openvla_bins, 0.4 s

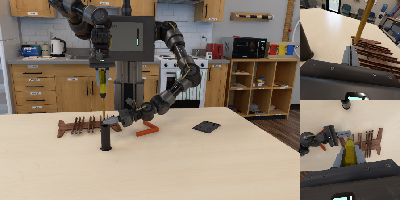R -220 -79 1167, -1 96 27, -95 7 -30, 29. L -214 107 1211, -96 23 -17, -24 -27 93, 2. Base. Camera 503, 2 -96 -27

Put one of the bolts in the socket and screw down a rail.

128 128 128 128 128 128 0 127 128 127 128 128 128 1 128 128 128
